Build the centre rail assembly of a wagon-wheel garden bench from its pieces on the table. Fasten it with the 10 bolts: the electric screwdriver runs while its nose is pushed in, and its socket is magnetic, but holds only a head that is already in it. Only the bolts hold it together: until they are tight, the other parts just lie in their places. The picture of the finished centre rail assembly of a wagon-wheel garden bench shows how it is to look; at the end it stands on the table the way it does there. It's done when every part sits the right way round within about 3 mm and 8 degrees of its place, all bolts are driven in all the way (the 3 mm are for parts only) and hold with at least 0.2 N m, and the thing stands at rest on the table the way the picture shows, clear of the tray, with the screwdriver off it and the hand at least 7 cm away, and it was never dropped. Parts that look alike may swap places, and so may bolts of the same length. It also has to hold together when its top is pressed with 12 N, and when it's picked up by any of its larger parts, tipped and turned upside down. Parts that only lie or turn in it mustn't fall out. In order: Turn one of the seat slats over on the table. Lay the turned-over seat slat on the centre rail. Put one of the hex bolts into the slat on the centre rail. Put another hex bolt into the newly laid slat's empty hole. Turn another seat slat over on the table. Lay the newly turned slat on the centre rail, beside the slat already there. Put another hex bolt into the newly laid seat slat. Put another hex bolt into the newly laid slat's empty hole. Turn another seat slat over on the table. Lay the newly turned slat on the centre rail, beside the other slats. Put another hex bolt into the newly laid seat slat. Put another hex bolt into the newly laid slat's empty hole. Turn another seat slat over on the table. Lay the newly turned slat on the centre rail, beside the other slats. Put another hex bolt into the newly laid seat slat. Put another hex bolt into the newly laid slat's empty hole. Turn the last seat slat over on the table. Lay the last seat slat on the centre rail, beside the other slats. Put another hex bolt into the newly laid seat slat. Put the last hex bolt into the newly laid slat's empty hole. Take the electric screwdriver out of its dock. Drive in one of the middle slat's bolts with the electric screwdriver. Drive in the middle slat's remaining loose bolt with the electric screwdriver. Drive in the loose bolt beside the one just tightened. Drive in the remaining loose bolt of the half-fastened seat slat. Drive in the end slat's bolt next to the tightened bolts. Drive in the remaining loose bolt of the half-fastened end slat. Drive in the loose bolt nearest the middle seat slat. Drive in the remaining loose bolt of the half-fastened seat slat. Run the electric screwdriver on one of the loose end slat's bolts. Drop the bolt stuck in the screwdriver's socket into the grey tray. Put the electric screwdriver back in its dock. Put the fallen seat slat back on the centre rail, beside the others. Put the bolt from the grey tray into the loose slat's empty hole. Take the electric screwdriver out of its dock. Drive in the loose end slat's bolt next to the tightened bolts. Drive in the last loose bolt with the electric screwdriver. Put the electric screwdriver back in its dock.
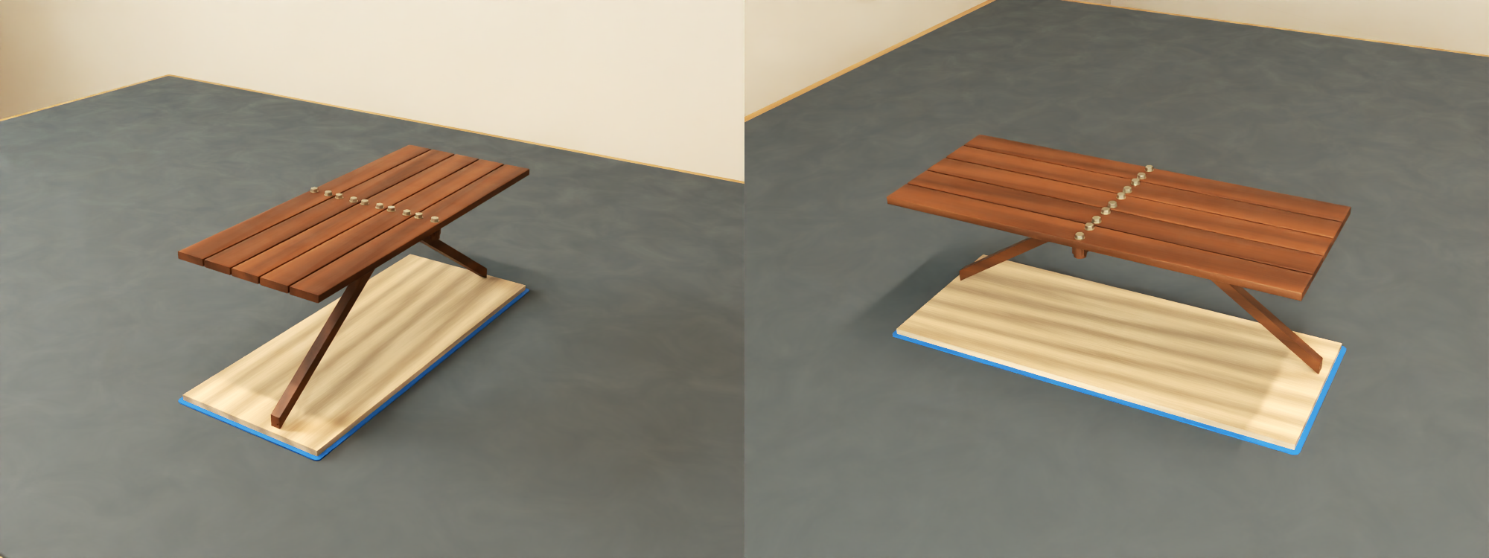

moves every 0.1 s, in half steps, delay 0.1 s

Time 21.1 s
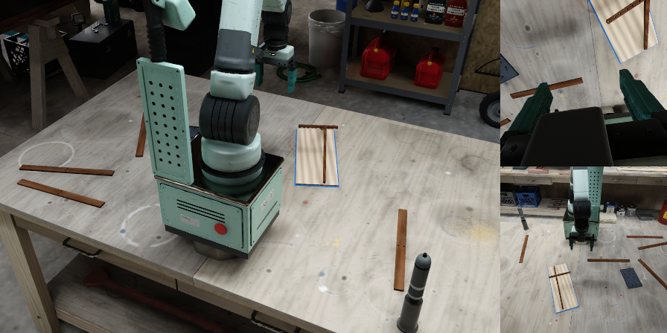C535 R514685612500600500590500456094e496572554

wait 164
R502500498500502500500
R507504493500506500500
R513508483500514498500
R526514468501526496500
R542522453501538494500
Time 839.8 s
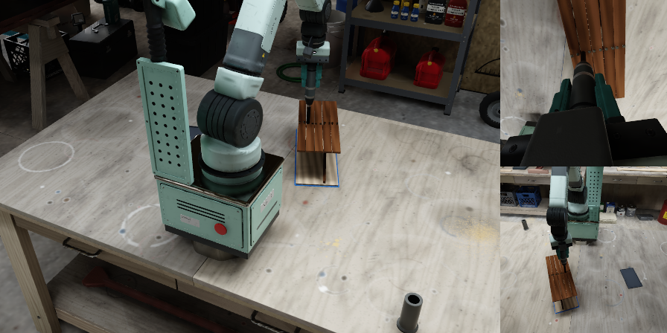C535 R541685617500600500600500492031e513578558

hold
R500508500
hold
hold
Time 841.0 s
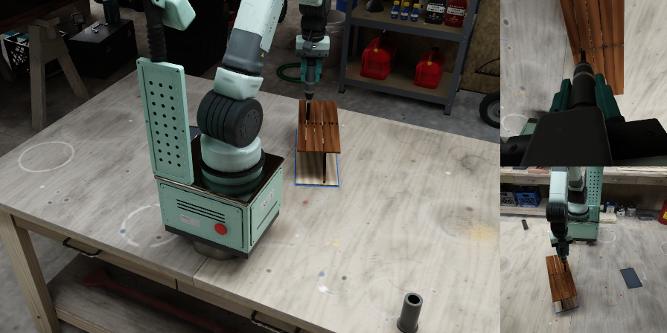C535 R541681617500600500600500492031e511576556

R493500514
hold
R498500502
hold
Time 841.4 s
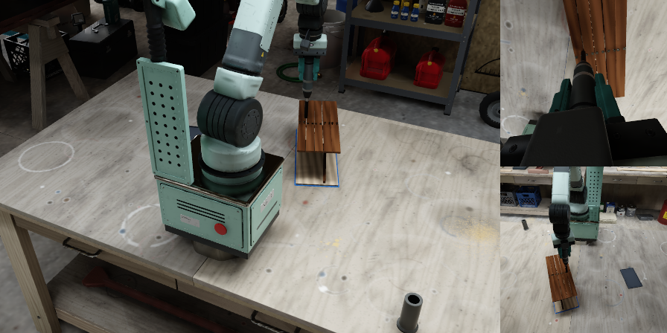C535 R539681620501600500600499493031e511577558

hold
hold
hold
hold
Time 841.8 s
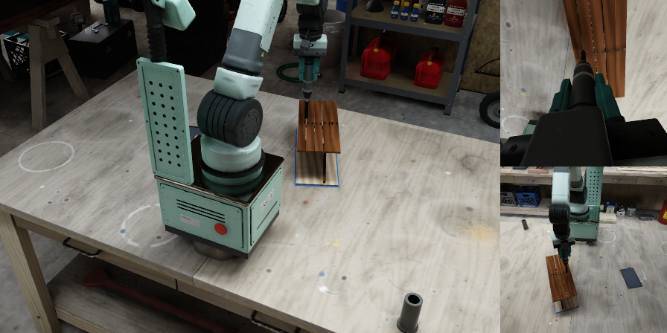C535 R539681620501600500600499493031e511577558

hold
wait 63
R497498496
R494500491500502500500
R494500489
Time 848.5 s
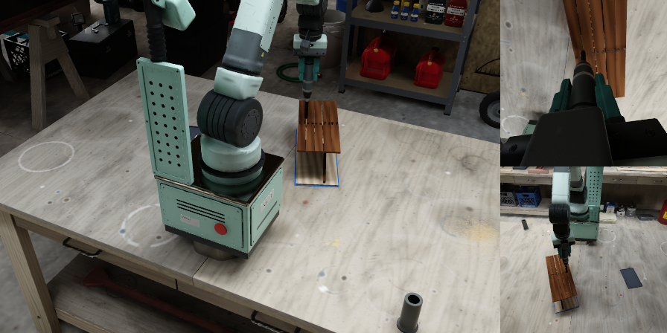C535 R539681619501600500600499493031e511577558

R494500491
R495502493
R497504495
hold
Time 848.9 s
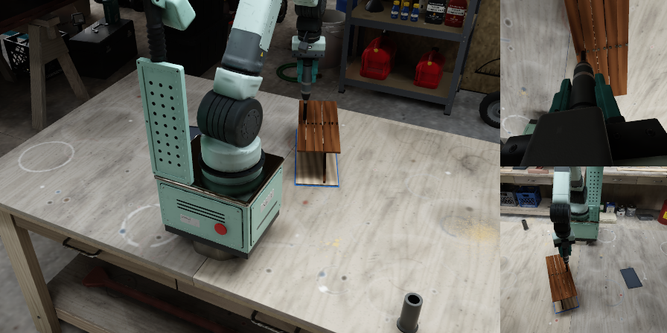C535 R538682617501600500600499492031e510576557

hold
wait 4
R500500500
hold
R500502500
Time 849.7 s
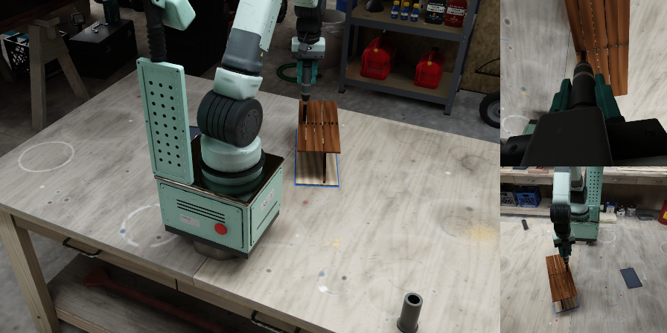C535 R538682617501600500600499492031e510576557

hold
hold
R500500500
hold
